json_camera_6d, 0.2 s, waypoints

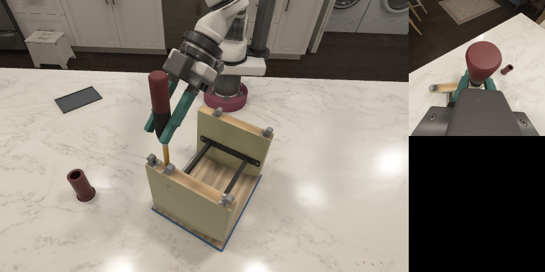R -81 -9 439, -48 86 17, -74 -50 45, 29. Camera 610, 4 -69 -72
{"arm": {"position": [-0.081, -0.009, 0.439], "rotation": [-0.468, -0.092, -0.879, -0.743, -0.499, 0.447], "gripper": 0.029}}

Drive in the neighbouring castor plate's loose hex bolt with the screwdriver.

{"arm": {"position": [-0.084, -0.009, 0.440], "rotation": [-0.470, -0.084, -0.879, -0.743, -0.501, 0.445], "gripper": 0.000}}
